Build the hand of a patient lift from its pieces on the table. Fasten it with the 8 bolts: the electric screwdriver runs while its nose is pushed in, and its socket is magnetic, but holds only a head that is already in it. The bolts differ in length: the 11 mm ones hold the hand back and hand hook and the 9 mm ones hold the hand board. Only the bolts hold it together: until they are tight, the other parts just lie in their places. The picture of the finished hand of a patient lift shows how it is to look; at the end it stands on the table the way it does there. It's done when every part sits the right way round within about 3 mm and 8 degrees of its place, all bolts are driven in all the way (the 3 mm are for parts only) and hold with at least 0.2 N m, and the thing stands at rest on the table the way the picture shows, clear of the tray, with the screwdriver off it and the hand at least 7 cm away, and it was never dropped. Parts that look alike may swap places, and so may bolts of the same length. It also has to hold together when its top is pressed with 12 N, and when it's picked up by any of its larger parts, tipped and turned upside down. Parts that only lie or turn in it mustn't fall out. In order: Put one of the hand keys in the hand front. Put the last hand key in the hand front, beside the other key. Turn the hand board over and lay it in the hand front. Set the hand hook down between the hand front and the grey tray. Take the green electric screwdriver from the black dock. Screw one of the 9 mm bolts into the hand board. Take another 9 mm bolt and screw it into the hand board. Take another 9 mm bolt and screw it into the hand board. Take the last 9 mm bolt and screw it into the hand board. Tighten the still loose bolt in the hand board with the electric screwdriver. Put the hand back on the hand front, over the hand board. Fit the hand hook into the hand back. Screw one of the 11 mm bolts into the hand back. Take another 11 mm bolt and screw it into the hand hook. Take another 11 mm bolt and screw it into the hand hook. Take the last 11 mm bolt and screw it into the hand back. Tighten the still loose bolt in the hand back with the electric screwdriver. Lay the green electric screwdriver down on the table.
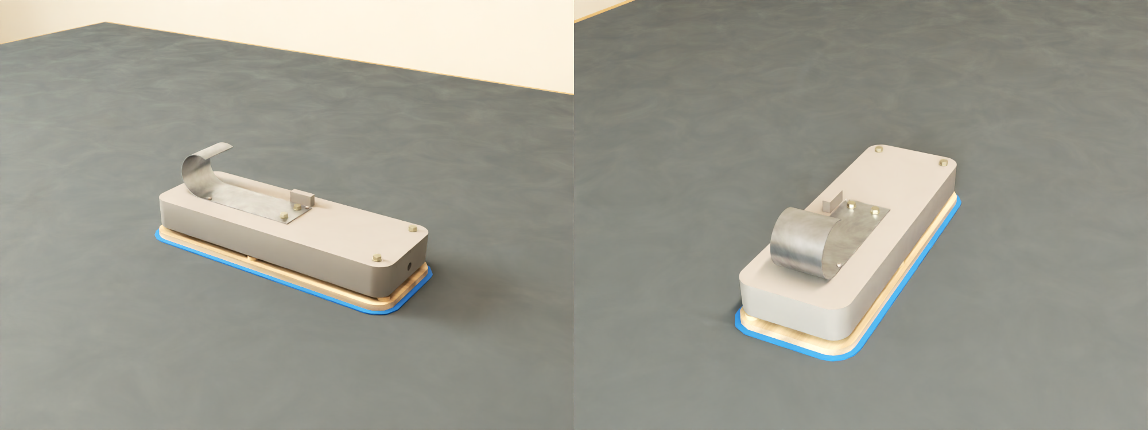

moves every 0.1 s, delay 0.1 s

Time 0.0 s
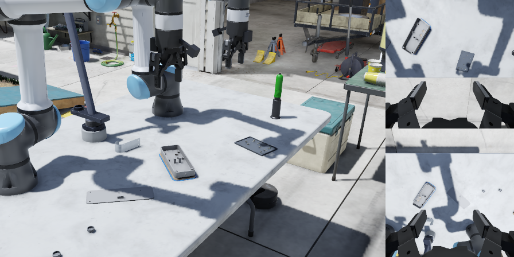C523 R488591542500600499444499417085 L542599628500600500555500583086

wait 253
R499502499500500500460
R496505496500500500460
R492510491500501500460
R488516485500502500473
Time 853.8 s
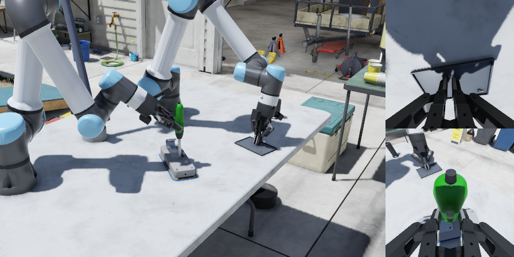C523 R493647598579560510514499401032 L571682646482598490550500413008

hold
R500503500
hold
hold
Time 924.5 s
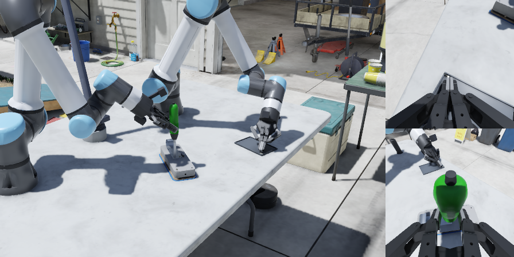C523 R488647597578561514518499402031 L573681629474571434407500536000

L500500500
hold
hold
L499502499
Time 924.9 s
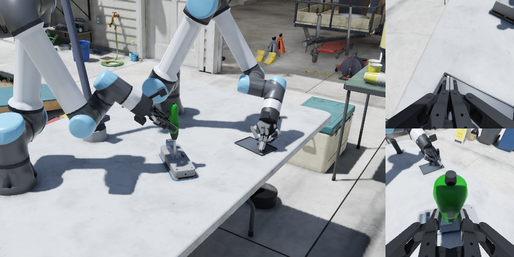C523 R488647597578561514518499402031 L573681629474571434407500536000

L500500500
hold
hold
L499502499
hold
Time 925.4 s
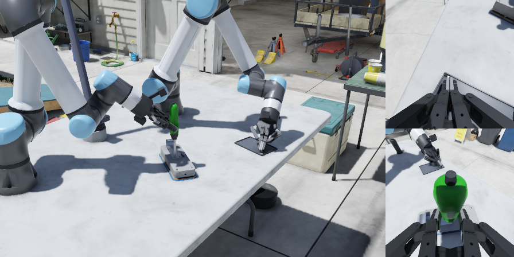C523 R488647597578561514518499402031 L573681629474571434407500536000

L500500500
hold
L500502499
L500500500
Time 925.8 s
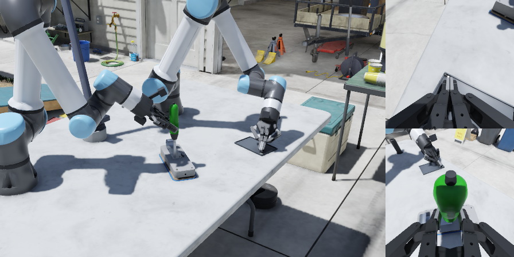C523 R488647597578561514518499402031 L573681629474571434407500536000

hold
L499502499
hold
L500500500
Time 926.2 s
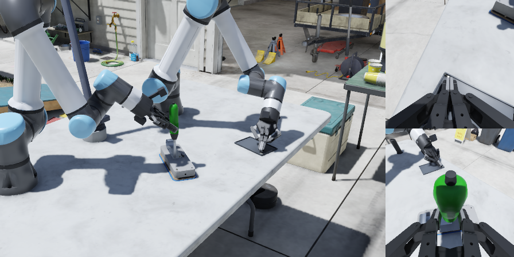C523 R488647597578561514518499402031 L573681629474571434407500536000

hold
L500502500
hold
L500500500
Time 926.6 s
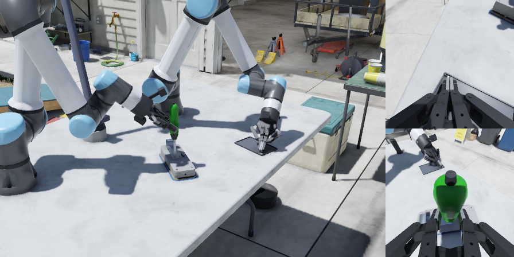C523 R488647597578561514518499402031 L573681629474571434407500536000

hold
L499502499
L500500500
hold
